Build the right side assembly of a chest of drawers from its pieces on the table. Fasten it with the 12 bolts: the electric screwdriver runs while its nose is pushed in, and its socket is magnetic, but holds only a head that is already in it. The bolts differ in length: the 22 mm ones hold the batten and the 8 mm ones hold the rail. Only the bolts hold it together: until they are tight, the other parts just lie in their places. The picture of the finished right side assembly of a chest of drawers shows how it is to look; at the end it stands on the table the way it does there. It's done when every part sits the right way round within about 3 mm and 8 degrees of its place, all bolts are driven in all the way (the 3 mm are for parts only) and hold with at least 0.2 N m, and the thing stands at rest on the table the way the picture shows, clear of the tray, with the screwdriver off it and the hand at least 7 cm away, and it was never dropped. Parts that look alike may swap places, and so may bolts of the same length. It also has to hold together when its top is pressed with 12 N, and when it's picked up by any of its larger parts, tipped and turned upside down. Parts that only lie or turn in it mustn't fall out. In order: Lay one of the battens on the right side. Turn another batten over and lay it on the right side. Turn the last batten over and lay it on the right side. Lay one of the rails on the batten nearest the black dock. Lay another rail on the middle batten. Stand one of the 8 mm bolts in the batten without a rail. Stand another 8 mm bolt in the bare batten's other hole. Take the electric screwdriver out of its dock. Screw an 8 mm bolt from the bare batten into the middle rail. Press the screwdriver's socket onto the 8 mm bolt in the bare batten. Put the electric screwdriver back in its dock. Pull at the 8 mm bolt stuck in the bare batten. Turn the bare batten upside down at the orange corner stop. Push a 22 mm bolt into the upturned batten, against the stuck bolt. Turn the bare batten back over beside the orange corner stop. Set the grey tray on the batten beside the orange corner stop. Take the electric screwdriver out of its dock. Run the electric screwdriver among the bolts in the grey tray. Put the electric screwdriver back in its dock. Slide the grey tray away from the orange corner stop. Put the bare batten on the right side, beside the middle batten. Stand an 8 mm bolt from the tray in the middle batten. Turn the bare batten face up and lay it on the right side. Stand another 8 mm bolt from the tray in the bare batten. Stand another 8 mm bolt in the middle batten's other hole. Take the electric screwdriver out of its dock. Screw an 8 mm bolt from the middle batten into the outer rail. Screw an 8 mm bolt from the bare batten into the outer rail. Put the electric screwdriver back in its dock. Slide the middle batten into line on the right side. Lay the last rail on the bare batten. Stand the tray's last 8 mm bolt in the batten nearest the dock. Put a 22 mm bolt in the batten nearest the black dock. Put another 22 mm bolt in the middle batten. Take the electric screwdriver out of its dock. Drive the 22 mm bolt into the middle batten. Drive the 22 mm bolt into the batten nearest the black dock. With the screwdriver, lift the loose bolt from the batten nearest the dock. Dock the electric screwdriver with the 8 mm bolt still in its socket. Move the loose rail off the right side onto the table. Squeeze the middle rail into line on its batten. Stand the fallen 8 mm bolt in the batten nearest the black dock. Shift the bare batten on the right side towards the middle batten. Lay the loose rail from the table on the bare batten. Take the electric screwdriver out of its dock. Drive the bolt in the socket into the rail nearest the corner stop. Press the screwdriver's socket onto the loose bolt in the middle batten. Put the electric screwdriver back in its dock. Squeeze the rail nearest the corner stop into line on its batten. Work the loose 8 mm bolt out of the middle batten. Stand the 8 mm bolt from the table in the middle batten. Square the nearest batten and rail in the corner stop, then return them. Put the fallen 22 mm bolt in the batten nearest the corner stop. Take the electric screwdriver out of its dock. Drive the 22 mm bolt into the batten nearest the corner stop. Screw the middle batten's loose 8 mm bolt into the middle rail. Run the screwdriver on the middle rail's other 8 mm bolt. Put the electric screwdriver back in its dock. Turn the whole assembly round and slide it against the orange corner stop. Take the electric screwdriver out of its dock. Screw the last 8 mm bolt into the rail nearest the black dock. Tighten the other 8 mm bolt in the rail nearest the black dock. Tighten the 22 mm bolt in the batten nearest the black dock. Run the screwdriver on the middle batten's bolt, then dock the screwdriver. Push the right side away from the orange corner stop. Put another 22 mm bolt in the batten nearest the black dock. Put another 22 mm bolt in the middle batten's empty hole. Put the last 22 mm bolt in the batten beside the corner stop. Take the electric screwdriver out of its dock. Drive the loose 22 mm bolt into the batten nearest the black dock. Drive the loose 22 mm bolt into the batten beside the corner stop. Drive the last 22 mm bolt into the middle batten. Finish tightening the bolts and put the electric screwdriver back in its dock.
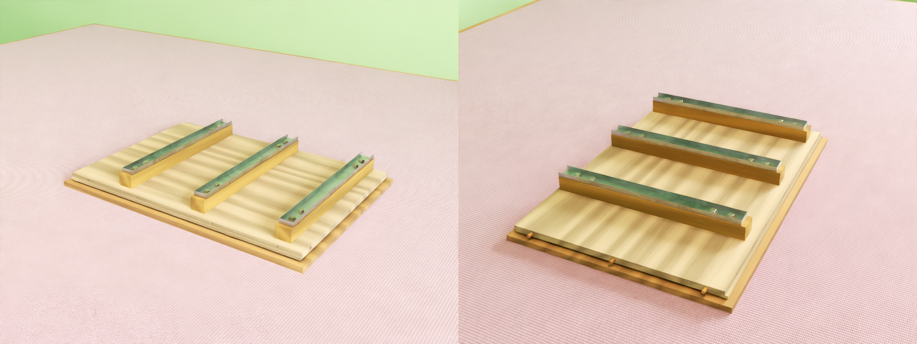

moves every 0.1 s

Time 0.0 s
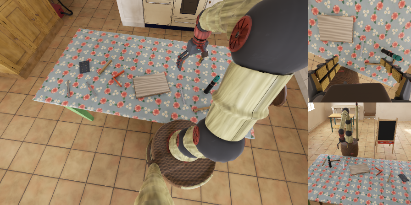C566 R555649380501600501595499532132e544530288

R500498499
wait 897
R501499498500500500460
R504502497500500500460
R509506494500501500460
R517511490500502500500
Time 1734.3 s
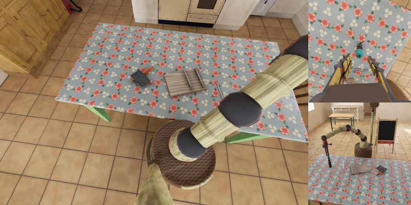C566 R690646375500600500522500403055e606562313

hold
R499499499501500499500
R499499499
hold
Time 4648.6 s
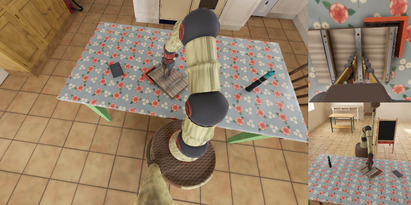C566 R525706404500600501433499574016e533560334

hold
hold
hold
hold
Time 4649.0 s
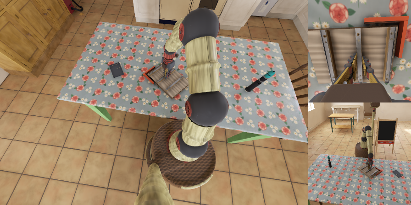C566 R525706404500600501433499574016e533560334

hold
hold
hold
hold
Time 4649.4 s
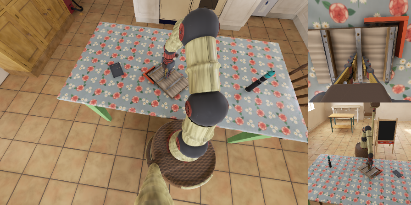C566 R525706404500600501433499574016e533560334

hold
hold
hold
hold
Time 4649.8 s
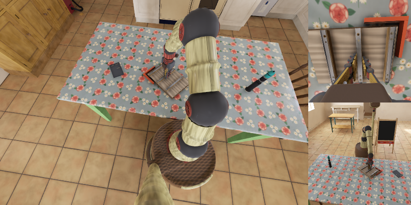C566 R525706404500600501433499574016e533560334

hold
hold
hold
hold
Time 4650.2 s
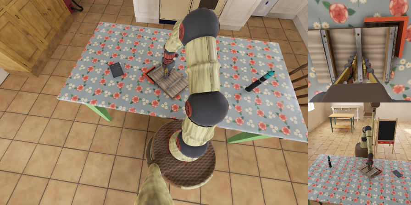C566 R525706404500600501433499574016e533560334

hold
hold
hold
hold
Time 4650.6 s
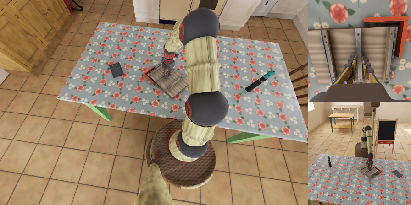C566 R525706404500600501433499574016e533560334

hold
hold
hold
hold
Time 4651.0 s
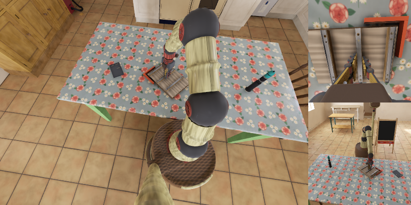C566 R525706404500600501433499574016e533560334

hold
hold
hold
hold
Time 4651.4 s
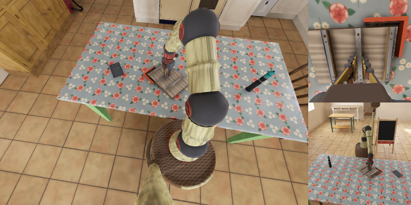C566 R525706404500600501433499574016e533560334

hold
hold
hold
hold
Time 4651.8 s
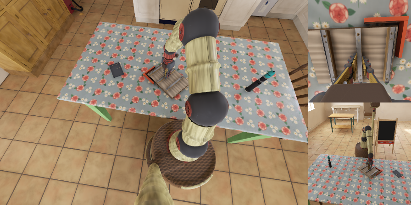C566 R525706404500600501433499574016e533560334

hold
hold
hold
hold
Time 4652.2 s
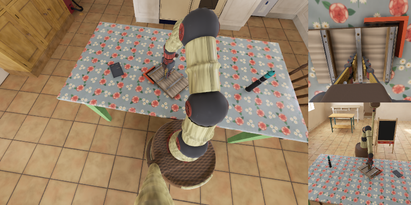C566 R525706404500600501433499574016e533560334

hold
hold
hold
hold
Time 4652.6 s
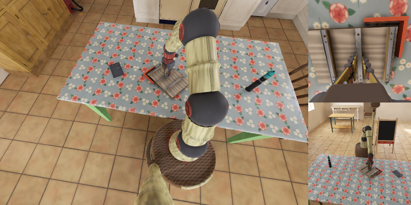C566 R525706404500600501433499574016e533560334

hold
hold
hold
hold
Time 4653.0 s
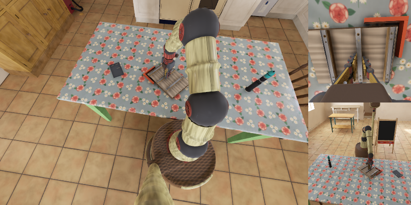C566 R525706404500600501433499574016e533560334

hold
hold
hold
hold
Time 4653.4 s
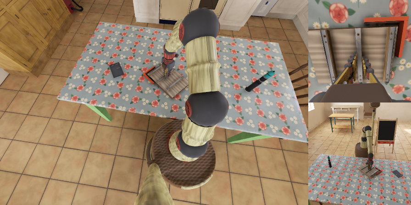C566 R525706404500600501433499574016e533560334

hold
hold
hold
hold
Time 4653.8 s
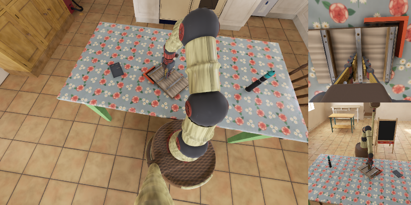C566 R525706404500600501433499574016e533560334

hold
hold
hold
hold
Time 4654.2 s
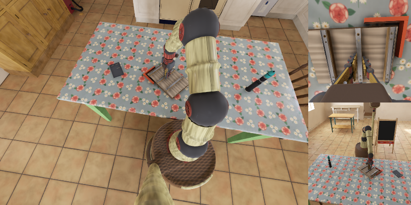C566 R525706404500600501433499574016e533560334

hold
hold
hold
hold
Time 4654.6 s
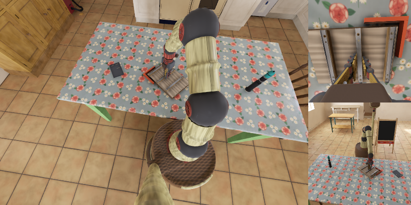C566 R525706404500600501433499574016e533560334

hold
hold
hold
hold
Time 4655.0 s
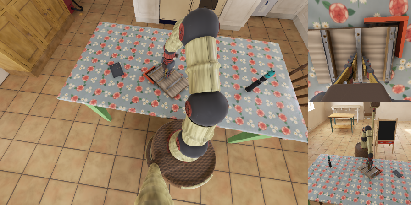C566 R525706404500600501433499574016e533560334

hold
hold
hold
hold
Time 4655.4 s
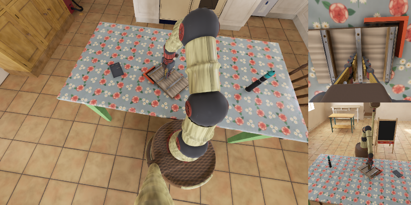C566 R525706404500600501433499574016e533560334

hold
hold
hold
hold
